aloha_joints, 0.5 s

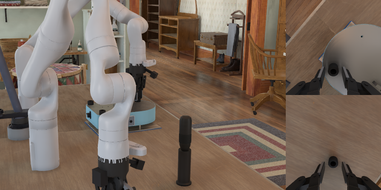R joints -69 40 7 106 -8 35 106, 179 -761 43, -1 0 -100, 43 -91 0, 42. L joints 13 43 -27 84 22 58 -1, 524 76 119, 0 0 -100, -71 -71 0, 42. Camera -65 -1671 565, 32 92 -24, 94 -33 1
[0.223, 0.759, -0.480, 1.469, 0.384, 1.008, -0.010, 0.49, -1.211, 0.693, 0.129, 1.844, -0.132, 0.619, 1.858, 0.49]

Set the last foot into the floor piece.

[0.223, 0.759, -0.480, 1.469, 0.384, 1.009, -0.009, 0.49, -1.217, 0.718, 0.120, 1.855, -0.136, 0.579, 1.861, 0.49]
